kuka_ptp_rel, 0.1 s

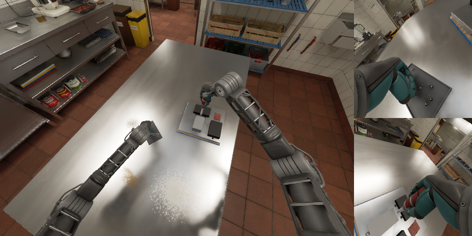R joints 56 29 -46 89 41 -82 28, 650 -146 971, -5 -1 -100, 98 21 -5, 27, tips 15 23 124, 24 65 125, 7 66 126, -10 43 55. L joints 20 28 -38 100 6 -73 50, 558 181 765, 2 0 -100, -99 -16 -2, 0, tips 18 -40 106, 19 -52 108, 6 -44 67, -10 -42 59. Torso joints 328. Base. Head 1 58. Camera 228 1 1477, 52 1 -85, 1 -100 0

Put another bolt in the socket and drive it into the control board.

R: GRIP(12.2)
L: PTP_REL {A1 0.10, A2 0.05, A3 0.13, A4 0.37, A5 0.16, A6 -0.43, A7 -0.11}
L: GRIP(0.3)
L: SET_index({index_x -0.6, index_y -1.1, index_z 0.6})
